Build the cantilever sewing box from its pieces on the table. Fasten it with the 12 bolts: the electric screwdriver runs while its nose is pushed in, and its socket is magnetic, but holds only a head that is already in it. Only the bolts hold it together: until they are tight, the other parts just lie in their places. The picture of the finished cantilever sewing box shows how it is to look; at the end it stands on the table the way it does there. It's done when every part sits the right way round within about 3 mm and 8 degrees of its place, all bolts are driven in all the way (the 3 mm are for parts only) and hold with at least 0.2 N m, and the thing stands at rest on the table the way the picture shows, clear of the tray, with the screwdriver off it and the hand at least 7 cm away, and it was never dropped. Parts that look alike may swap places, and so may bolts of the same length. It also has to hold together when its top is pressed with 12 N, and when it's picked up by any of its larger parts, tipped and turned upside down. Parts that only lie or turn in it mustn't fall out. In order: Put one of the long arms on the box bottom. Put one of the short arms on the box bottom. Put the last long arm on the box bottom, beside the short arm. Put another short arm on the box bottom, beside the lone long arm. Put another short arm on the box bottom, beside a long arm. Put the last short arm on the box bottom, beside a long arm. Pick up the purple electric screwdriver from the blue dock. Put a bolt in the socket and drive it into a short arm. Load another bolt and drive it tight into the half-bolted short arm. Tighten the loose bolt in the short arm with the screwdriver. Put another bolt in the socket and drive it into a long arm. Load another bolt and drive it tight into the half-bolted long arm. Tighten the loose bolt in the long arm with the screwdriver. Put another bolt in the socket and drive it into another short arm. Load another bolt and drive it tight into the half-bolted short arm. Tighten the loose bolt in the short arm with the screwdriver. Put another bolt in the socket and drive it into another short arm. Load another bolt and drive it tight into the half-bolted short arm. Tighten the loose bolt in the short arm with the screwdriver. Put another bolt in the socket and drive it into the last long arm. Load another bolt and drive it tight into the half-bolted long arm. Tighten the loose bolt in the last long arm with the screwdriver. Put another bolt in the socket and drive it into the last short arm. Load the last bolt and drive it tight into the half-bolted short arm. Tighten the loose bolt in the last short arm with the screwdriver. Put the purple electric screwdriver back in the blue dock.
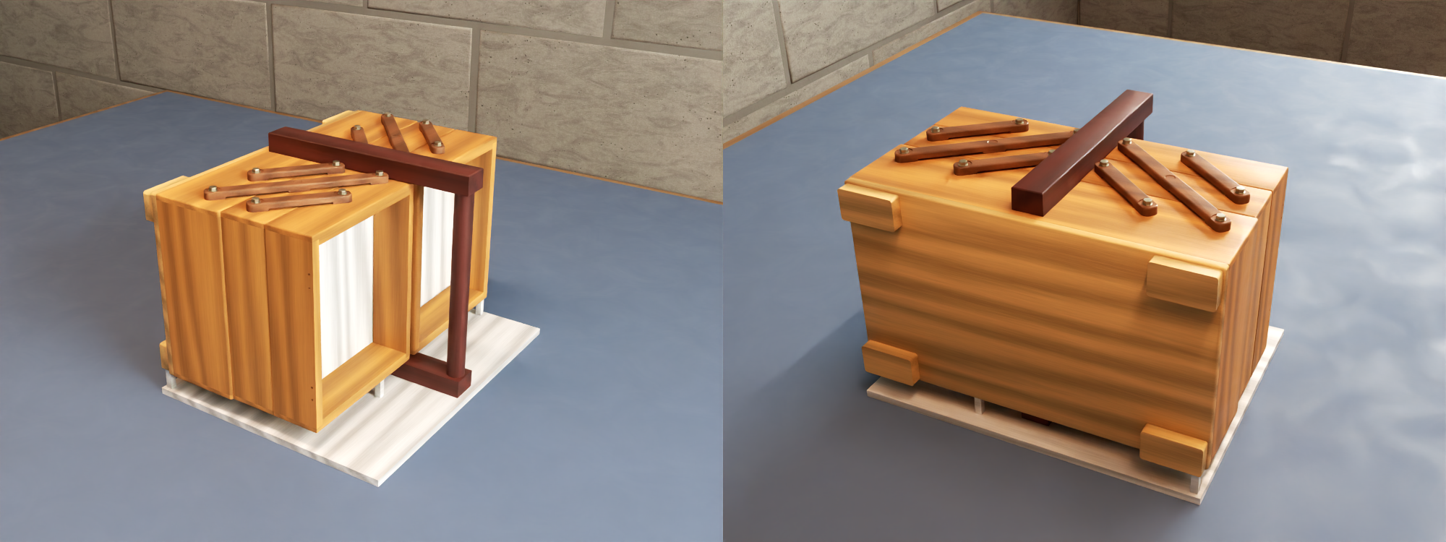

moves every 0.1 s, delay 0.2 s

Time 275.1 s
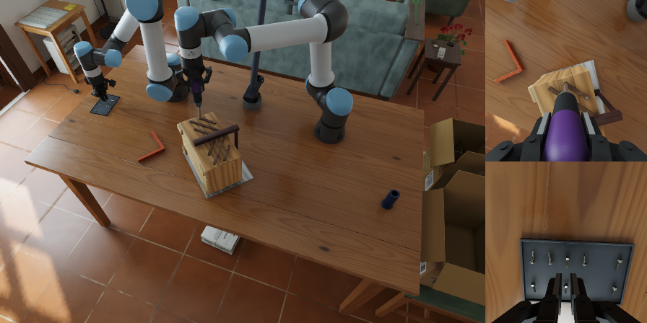C553 R326784562500600500481500402010 L460706488500600500598500518036

R503504499500501500500
R503504499500501500500
R502503499500501500500
R501504499
R500505500
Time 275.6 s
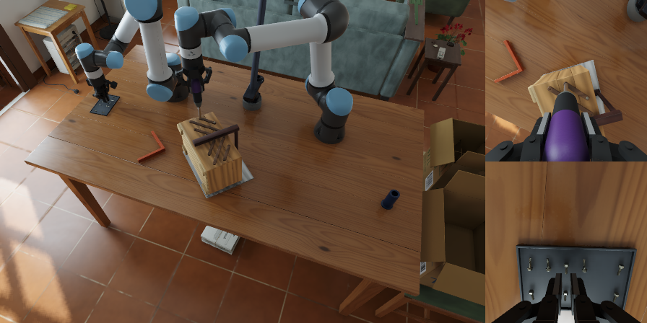C553 R327786562500600500479500402010 L460706488500600500598500518036

R500505500
R500505500
R500505500
R500504500
R500504500
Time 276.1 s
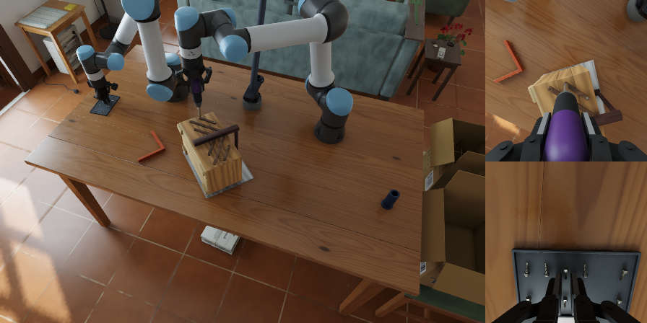C553 R328788562500600500478500402010 L460706488500600500598500518036

R500500500500500500490
hold
hold
hold
hold
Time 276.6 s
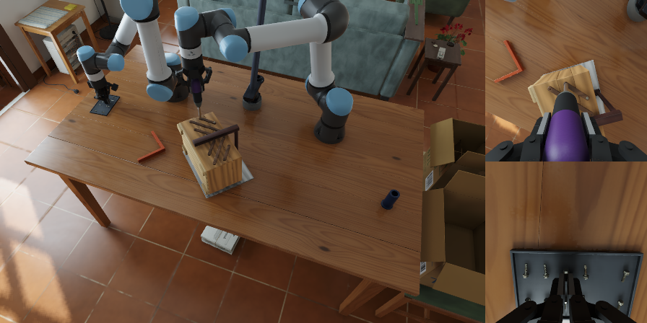C553 R328789562500600500478500402002 L460706488500600500598500518036

hold
hold
hold
L500504500
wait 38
R502497499 L500502500
R504493496500500499500 L500500500
R510489489499500495500 L500495500
R519486482499499491500 L499489499
R528484474498499488500 L492482496
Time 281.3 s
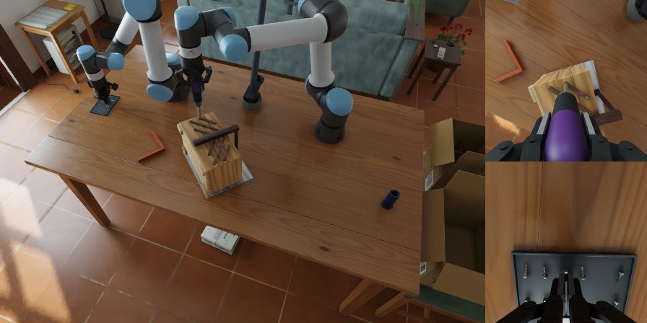C553 R329787560502600500478500402002 L460705488500600500598500518036

R535485468497499485500 L483477492
R540488464497499482500 L472476487
R540491463497499481500 L464476482
R538493464497498482500 L459483478
R538493463496498482500 L457489477
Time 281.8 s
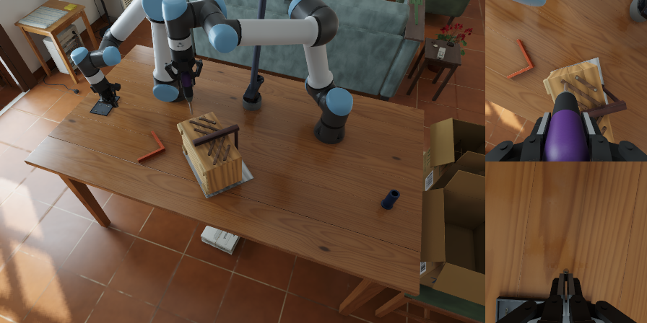C553 R347780544526596497480502402002 L450694484500600500598500518036

R540494463496499481500 L460501478
R540495464496499481500 L465513480
R540493466496499481500 L475527485
R540490467497500482500 L485536491
R540490465497500482500 L493536496
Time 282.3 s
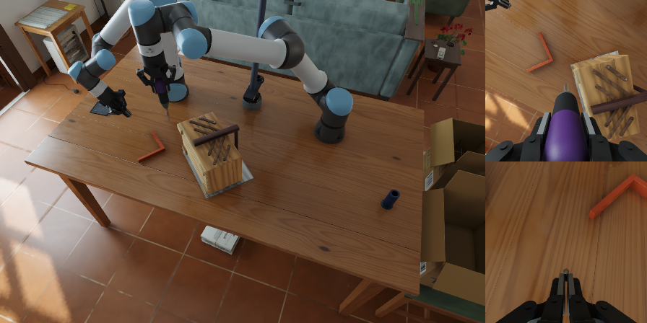C553 R368776524556583494485503401002 L429695472500600500598499518036

R539491464496499481500 L498532500
R539491462496499481500 L500525501
R539491462497500482500 L502519500
R538491464497500482500 L502510499
R538492465496500481500 L501507499
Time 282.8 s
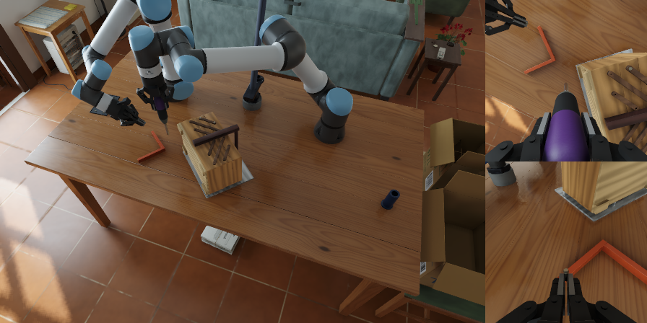C553 R390771504579561492488503401002 L427713471501600500598499518036

R538492464496500481500
R538491464497500482500
R537492465497500483500
R534492467497500483500
R528493472498500485500
